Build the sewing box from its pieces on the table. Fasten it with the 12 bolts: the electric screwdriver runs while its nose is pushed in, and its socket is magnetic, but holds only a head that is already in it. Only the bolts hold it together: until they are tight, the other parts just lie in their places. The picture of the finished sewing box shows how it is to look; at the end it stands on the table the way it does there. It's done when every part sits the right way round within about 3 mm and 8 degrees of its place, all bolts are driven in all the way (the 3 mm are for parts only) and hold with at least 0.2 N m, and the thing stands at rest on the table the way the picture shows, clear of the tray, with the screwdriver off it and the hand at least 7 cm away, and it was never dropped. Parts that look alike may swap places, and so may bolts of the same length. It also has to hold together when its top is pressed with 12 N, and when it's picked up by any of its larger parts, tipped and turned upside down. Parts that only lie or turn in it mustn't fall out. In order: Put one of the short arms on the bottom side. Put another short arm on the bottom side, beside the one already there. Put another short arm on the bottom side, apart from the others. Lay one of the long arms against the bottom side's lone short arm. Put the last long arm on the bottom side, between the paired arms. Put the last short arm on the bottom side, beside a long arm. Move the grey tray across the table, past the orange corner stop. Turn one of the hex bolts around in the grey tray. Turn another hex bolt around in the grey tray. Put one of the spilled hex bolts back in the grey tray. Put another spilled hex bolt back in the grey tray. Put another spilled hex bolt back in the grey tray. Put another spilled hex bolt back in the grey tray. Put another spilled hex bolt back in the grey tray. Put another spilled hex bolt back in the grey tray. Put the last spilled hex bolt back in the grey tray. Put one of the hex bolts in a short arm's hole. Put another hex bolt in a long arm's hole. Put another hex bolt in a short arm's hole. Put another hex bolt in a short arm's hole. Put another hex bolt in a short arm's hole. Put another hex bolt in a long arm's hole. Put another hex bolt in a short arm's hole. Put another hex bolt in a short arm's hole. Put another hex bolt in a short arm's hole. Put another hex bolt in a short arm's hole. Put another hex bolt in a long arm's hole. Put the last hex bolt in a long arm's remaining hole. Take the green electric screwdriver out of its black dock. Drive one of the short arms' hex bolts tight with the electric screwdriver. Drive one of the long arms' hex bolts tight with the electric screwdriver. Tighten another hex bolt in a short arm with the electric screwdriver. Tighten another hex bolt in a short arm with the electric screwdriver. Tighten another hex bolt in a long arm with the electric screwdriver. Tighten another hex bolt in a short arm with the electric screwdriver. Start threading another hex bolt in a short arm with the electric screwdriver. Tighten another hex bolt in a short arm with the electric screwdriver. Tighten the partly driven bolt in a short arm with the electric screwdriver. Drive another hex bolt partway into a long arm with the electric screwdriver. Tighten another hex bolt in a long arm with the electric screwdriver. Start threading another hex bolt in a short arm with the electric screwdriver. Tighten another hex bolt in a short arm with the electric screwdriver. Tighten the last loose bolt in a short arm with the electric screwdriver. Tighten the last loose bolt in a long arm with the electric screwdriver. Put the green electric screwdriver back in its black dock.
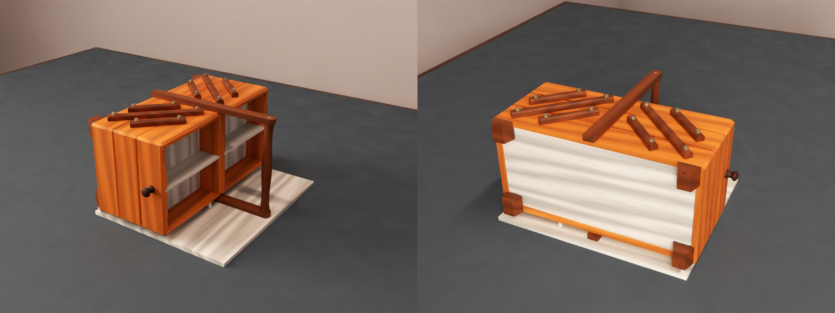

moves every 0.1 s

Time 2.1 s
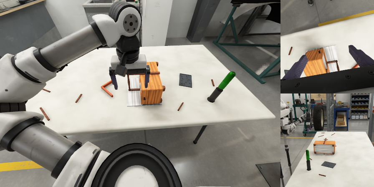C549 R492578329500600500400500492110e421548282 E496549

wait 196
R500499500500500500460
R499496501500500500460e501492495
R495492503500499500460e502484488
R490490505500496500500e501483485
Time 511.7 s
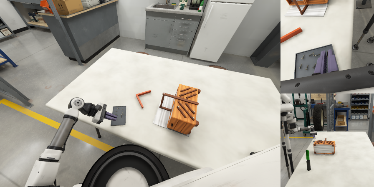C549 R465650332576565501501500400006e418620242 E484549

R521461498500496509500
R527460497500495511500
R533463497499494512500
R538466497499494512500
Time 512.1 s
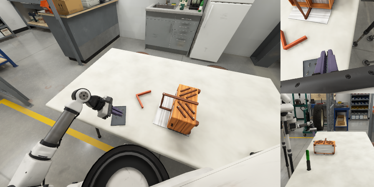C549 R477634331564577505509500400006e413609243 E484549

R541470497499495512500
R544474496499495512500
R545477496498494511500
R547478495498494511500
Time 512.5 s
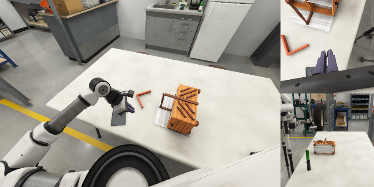C549 R495623329549587508517500401006e409595256 E484549

R548480495498494512500
R550483495498494512500
R550486495497494511500e521456573
R549487495497495511500
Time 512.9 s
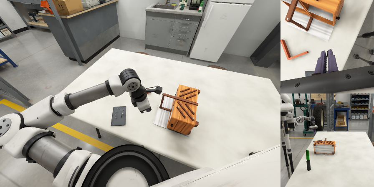C549 R515618327532594508524500403006e413578283 E484549

R549489495497495511500
R550492495496494512500
R550494495496494512500
R551497494496494511500e568463553
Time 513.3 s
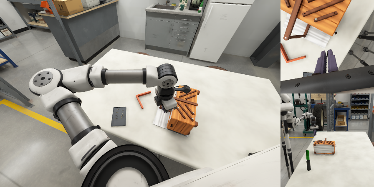C549 R536616325515599504532499405006e433560312 E484549

R549499494497495510500
R546500495497495509500
R540502497497496507500
R534506498498498505500
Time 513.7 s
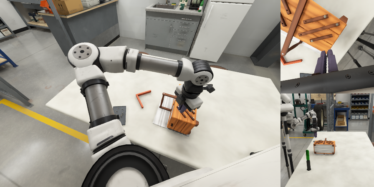C549 R554614323502600500538500408006e460547328 E484549

R527508499499499503500
R520510499499499502500
R512510499
R506508500
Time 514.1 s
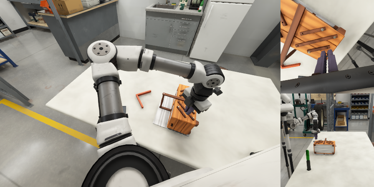C549 R561618323499600499539500408006e472548332 E484549

R502505500
hold
hold
hold
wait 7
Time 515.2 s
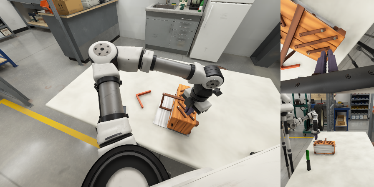C549 R561619323500600499539499408006e473548333 E484549

R500502500
R500505500
R499508500
R499509500
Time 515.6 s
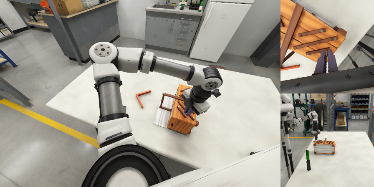C549 R561621323500600499539500408006e473549333 E484549

R500508500
R500506500
R500504500
R500504500
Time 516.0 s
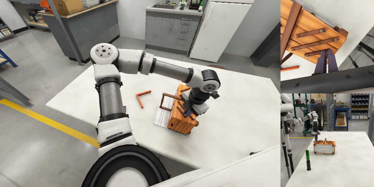C549 R561623323500600499539499408006e473550333 E484549

R501503500499500502500
R501502500497500508500
R501501501495500514500
R501501501493500516500
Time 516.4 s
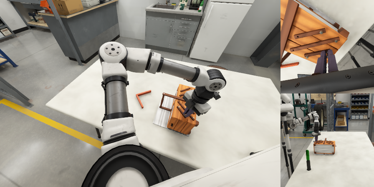C549 R562624323489599495539500408006e479550335 E484549

R501501500493500516500
R500501500493500516500
R501501500493500517500
R502502500493500517500
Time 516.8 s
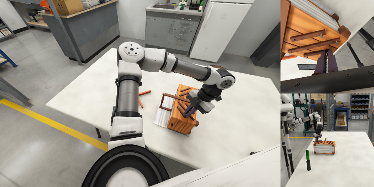C549 R562624323464592484539499408006e493551337 E484549

R503501501495500514500
hold
R500500500499500502500
hold
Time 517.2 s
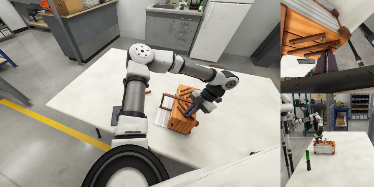C549 R562624323455587481539500408006e501552337 E484549

R500500500
hold
hold
R500501500
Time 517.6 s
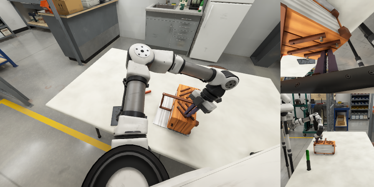C549 R562624323455587480539500408006e501552337 E484549

R500503501
R500505500
R500505500
R500503501
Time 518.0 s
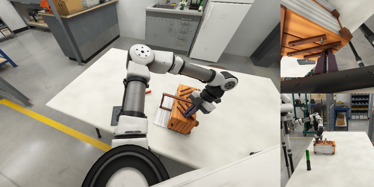C549 R562626324455587480539500408006e501553338 E484549

hold
R499502501
hold
R499502499
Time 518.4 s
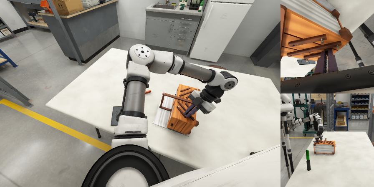C549 R562626324455587480539499408006e501553338 E484549

hold
R500502498
R501502498
R501502499
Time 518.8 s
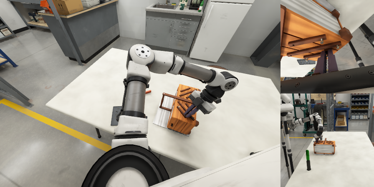C549 R563626323455587481539500408006e501553337 E484549

R501502500
R500502501
hold
R499502501
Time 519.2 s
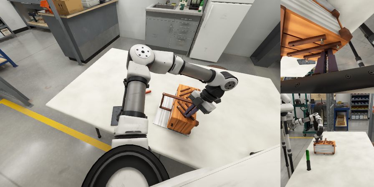C549 R562626324455587480539500408006e501553338 E484549

hold
R500502500
hold
hold
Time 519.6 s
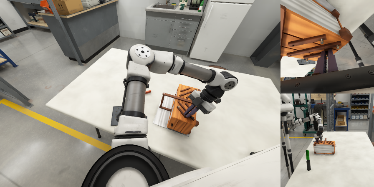C549 R562626324455587480539500408006e501553338 E484549

hold
hold
hold
hold
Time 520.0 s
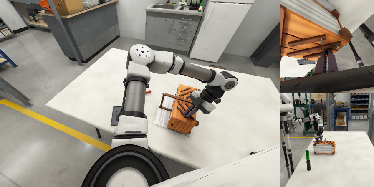C549 R562626324455587480539500408006e501553338 E484549

hold
hold
hold
hold
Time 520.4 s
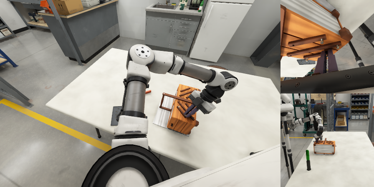C549 R562626324455587480539500408006e501553338 E484549

hold
hold
hold
hold
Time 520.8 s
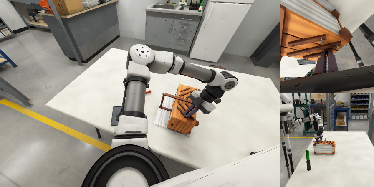C549 R562626324455587480539500408006e501553338 E484549

hold
hold
R500502500500500500505
hold
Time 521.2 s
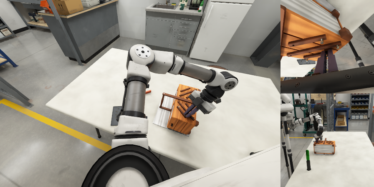C549 R562626324455587480539500408006e501553338 E484549

hold
hold
R500498500
R500495500
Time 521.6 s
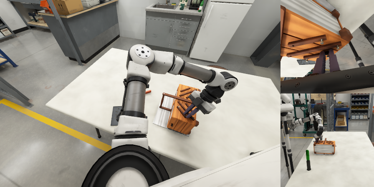C549 R562626323455587480539500408011e501553338 E484549

R499492500
R499489500500500500504
R496486502
R490485504501501499500
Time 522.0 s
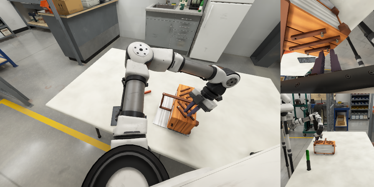C549 R561621324455587481539500408015e500551337 E484549

R480487506501502497497
R472490507502503494500
R465492510503504491500
R459494512504506488500
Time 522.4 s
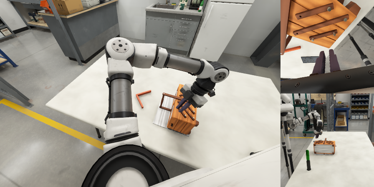C549 R549617327463592486534499406012e485546335 E484549

R453496514505507485500
R450499515505508484500
R449500515505508483500
R450501514504509483500e420522458
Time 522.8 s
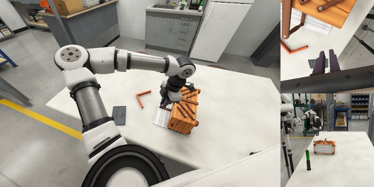C549 R529616333485599496523500403012e453547323 E484549

R451502514504508483500
R452505514503508483500
R452508514502508484500
R452509514502508484500
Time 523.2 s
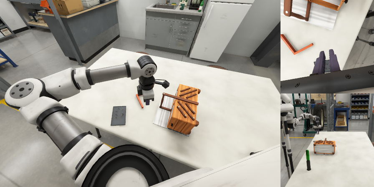C549 R511618338506600500513499401012e425561302 E484549

R453509514501508483500
R453510514501508483500
R453511514501508483500
R453513513500508484500
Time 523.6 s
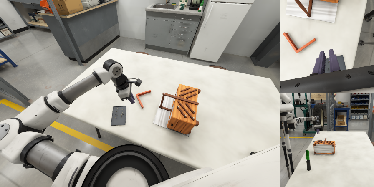C549 R489622345534594500500500400012e412579279 E484549

R454515512499508484500
R454517512499508484500
R455519513499508483500
R456521512499508483500
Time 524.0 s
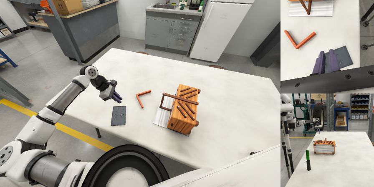C549 R472628349553585494490499401012e410594269 E484549

R459525511498509484500
R462528510497508485500
R468531510497507486500
R474532509497507488500
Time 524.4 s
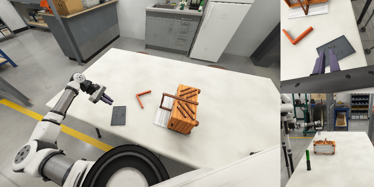C549 R455641354571569484478500403012e414604272 E484549

R480531507498506491500
R486529504498504494500
R491525502499502496500
R496521501
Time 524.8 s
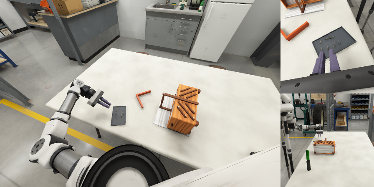C549 R450653355576561478473500404012e418609278 E484549

R498516501
R500510501
R500505500
hold
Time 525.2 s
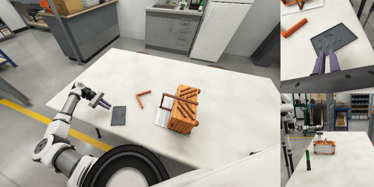C549 R450657355576561479473500404012e419611279 E484549

R500501500
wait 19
R502501499
R505502498
R509504497
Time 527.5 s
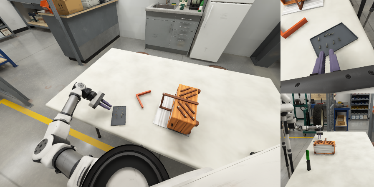C549 R450657355576562479473500404012e419612278 E484549

R513506497
R516507496
R517508496
R514507496
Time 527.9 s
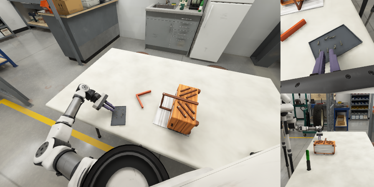C549 R456660353576562478473500404012e419614276 E484549

R511506497
R507505498
R505506499
R502505499
